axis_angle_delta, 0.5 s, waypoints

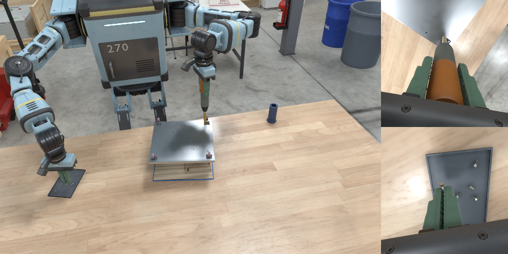R 566 -307 50, 1 0 -100, -19 -98 0, 2. L 430 276 285, 0 0 -100, -98 -18 0, 34. Base. Camera 1445 56 927, -77 12 -62, 18 98 -4

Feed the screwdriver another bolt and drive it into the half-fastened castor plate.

right position: -0.9 2.6 1.4; rotation: 0.37 0.02 0.93 13.4; gripper: 0.0
left position: 0.1 0.0 0.9; rotation: -1.00 0.08 -0.05 0.2; gripper: 0.1
base: 0.0 0.0 0.0
